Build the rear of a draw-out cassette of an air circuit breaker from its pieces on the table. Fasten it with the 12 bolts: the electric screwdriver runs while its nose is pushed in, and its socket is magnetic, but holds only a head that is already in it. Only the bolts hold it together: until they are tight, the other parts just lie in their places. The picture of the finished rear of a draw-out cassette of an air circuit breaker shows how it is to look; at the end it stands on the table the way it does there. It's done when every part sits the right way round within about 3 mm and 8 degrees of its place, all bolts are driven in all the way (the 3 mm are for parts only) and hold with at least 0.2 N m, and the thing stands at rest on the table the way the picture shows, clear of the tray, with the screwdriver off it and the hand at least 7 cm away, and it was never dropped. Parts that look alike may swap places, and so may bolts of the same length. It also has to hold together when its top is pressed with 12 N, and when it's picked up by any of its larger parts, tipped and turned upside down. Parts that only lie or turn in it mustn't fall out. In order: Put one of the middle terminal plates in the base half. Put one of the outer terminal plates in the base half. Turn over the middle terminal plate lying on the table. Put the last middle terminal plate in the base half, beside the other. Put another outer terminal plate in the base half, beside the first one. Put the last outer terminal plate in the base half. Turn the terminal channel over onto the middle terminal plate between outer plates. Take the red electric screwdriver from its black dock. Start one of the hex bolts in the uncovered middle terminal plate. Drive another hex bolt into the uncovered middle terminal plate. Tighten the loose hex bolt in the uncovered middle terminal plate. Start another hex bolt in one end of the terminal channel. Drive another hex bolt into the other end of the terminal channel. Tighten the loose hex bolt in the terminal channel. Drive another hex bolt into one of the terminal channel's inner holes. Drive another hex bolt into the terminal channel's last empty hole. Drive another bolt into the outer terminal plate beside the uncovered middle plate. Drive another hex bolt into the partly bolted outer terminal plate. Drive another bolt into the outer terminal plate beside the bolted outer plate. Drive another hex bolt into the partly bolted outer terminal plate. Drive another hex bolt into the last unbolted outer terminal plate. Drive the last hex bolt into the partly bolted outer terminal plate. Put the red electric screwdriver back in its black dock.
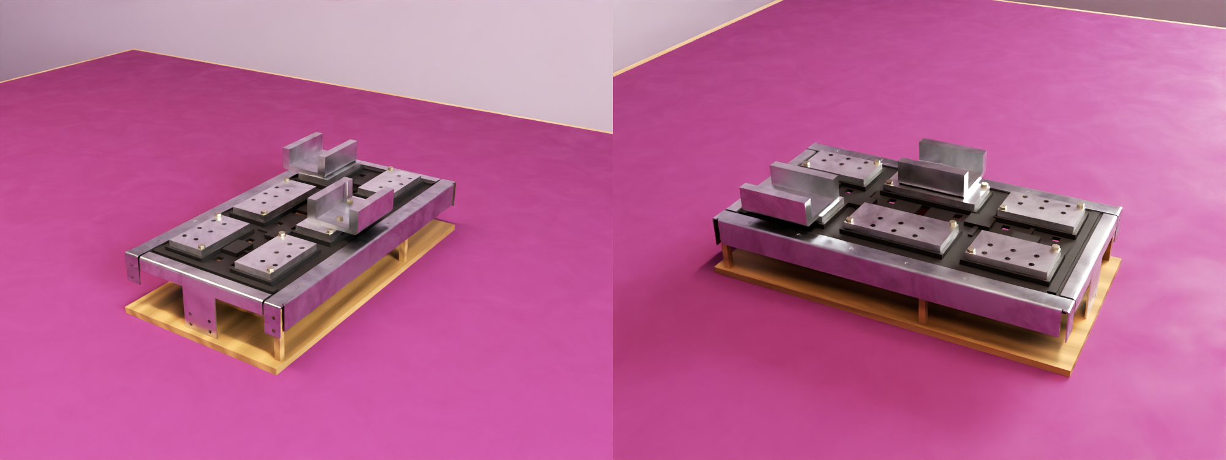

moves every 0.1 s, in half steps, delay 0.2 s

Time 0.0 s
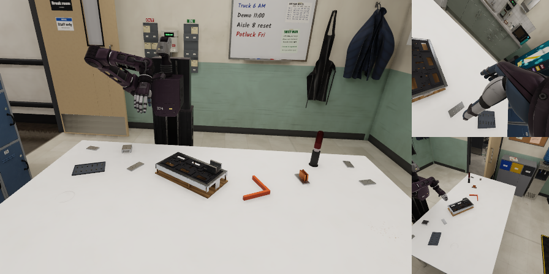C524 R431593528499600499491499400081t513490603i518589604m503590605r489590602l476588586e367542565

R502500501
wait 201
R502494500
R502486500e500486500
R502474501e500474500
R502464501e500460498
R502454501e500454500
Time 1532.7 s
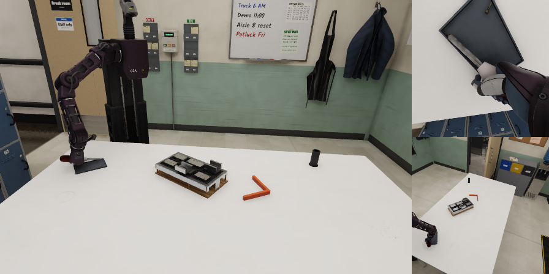C524 R335667531437548562520586454000t530553587i517529560m505527560r493524556l482524554e335570546

R501500504510502506500
R501500506507500504500
R503498505505500505500r499512490
R501498504
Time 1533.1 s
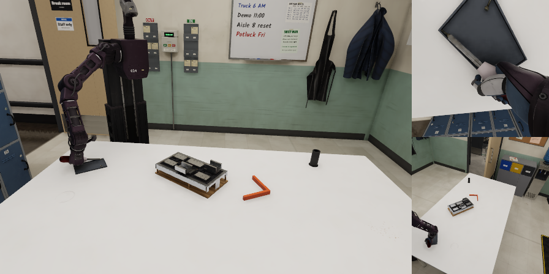C524 R335667531438541567515590460000t530553587i516529560m505527560r493524556l482524554e339574546

R499498502
R498498500501500506500
R499496502509502510500i501509485m499511490
R501496504509504512500r499511489
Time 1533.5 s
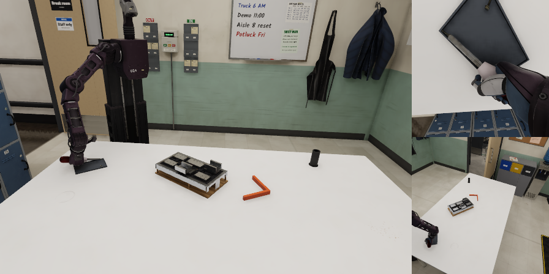C524 R335667532438538569514592462000t530553587i516529560m505527560r493524557l482524554e340575546

R501498506507502511500
R503498505504502507500
R503498505504502507500
R503498505504500507500
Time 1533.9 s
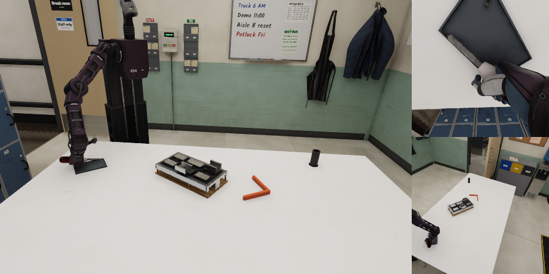C524 R334666532438530572508594468000t530553587i516529560m504527560r493524557l482524554e345578547

R503498505504500507500
hold
hold
R503500503499498504500
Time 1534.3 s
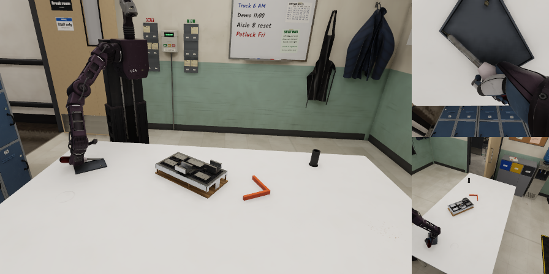C524 R335666532438526575505596471000t530553587i516529560m504527560r493524557l482524554e347581548

Ri502510486
Rl500510484
hold
Re485524516
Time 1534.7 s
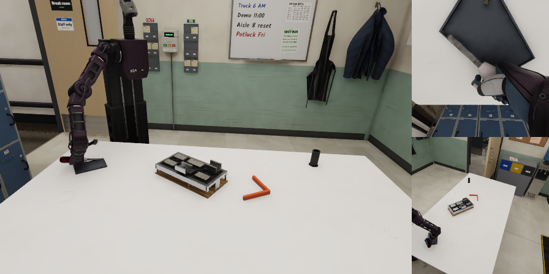C524 R335666532439524575504596472000t530553587i516529560m504527560r493524557l482524554e348581548

hold
Rm500511490
Rr498511489
hold
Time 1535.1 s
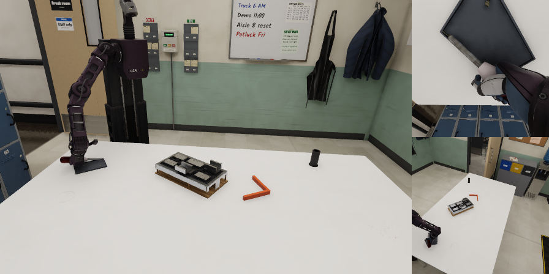C524 R335666532439524575504596472000t530553587i517529560m504527560r493524557l482524554e346584550

hold
Ri501510486
hold
hold
Rr499511489
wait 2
R502494500
R501486498497494505500
R499486496e498486490
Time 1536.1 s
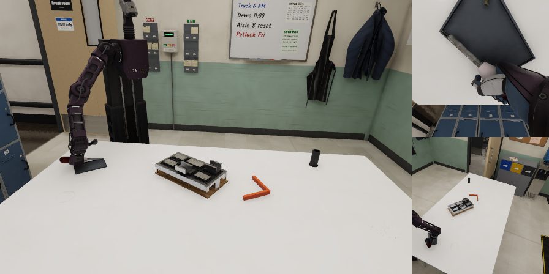C524 R335666532439524575504596472000t530553587i516529560m505527560r492524557l482524554e346584550

R497490497
R497496497489496496500
R500500498477490489500e450458489
R500502500472488484500
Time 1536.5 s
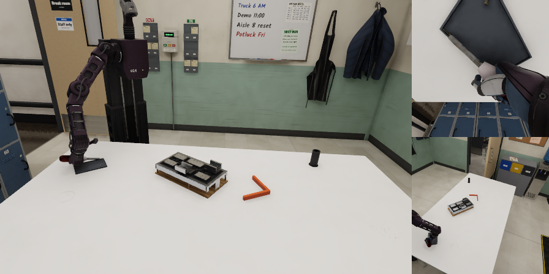C524 R334664532436523573503596472000t530553587i516529560m505528560r493524557l482524554e345582549

R500504502471488482500
R501504498471488480500
R501502496471486482500
R501500496471486482500
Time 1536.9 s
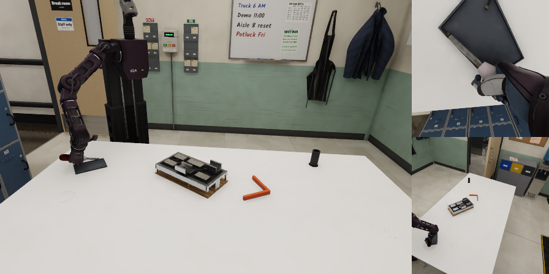C524 R334665531434541563513589457000t530553587i516529560m505528560r493524557l482524554e335574547

R503500495471486482500
R503502495471486482500i501509485
R503502497474486484500
R502500500483490488500
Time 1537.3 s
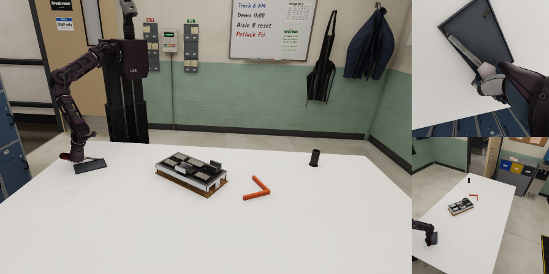C524 R335666529435560547529576442000t530553587i516529560m505528560r493524557l482524554e326568549

hold
hold
hold
hold
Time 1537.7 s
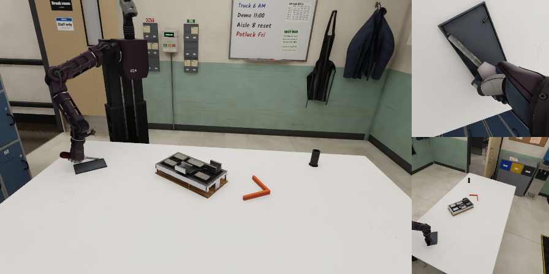C524 R335667528437570534539566436000t530553587i516529560m505528560r493524557l482524554e321565551

hold
hold
Rr499511488
hold
Rm500510489
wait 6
Rr499511489l499510484
hold
hold
Rm500511490
hold
hold
hold
Ri501509484
R501498504500504500500
R500498508504508499500m499510490
R502498510502506500500
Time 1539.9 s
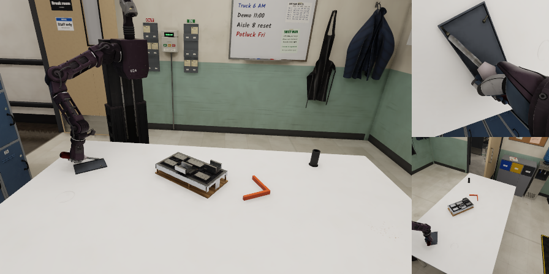C524 R335667528437570534539566436000t530553587i516529560m505527560r493524556l482524554e322565551

R504498507498502499500
R505498505493498497500
R505498503493496497500r498511489
R502498501495498497500
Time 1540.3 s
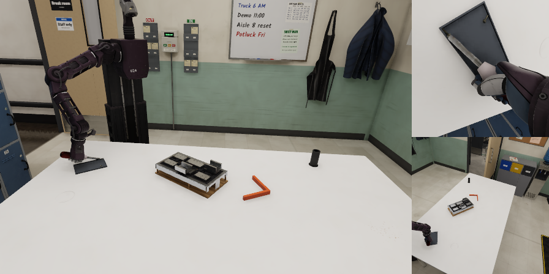C524 R335667529439570537537566435000t530553587i516529560m504527560r493524556l482524554e321565551

R500500500
R500500498493496497500
R501498498488494495500l500510483
R502498500486494495500
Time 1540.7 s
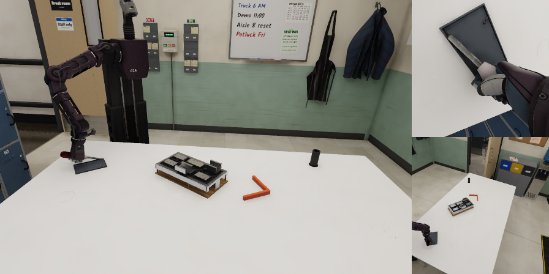C524 R335667529440572534539564434000t530553587i516529560m504527560r492524556l482524554e321565551

R502498501490494494500
R504500501493494496500m500511490
R504500501493496497500
R502500501495498497500
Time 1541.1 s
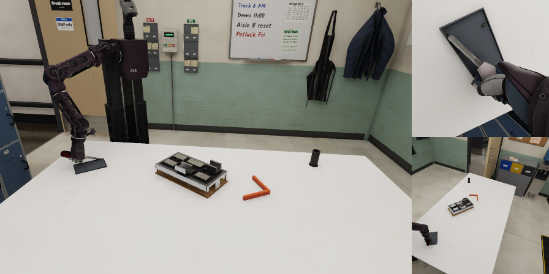C524 R336667528441577526544557431000t530553587i516529560m504527560r492524556l482524554e319564552

R498498500r499512489
R497498497495496497500
R501500496490492494500
R503500497488492495500
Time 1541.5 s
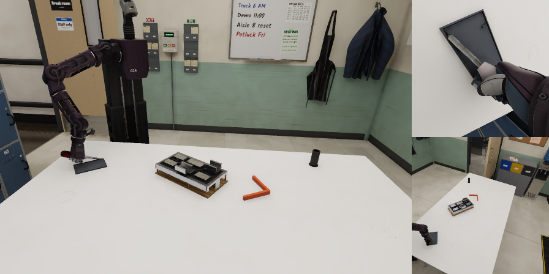C524 R336668528443578524546555430000t530553587i516529560m505527560r493524556l482524554e318564553

R504496501489494496500
R504496501491496498500
R505498503493496497500l500511484
R502500501495496497500
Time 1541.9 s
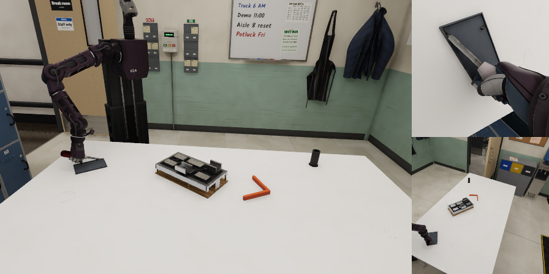C524 R336668527445582516551548429000t530553587i516529560m505527560r493524556l482524554e316563554

R500500500
R500500498495496497500
R501500498490494494500i501509485l499510484
R501498498490492492500
